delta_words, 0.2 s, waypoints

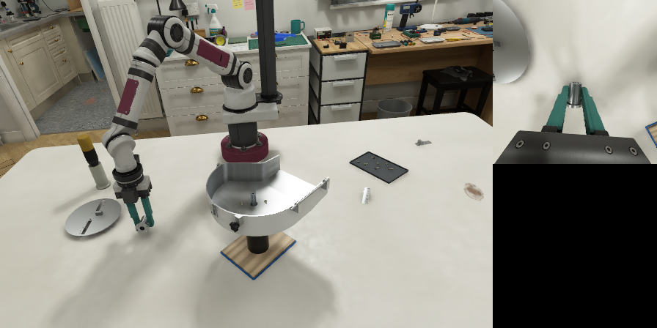R -326 581 624, -2 100 -2, 100 2 5, 24. Camera 613, -5 56 83, 100 9 0

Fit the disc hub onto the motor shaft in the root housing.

R left 15 up 1 away 10 ccw 13 tipleft 1 close 24
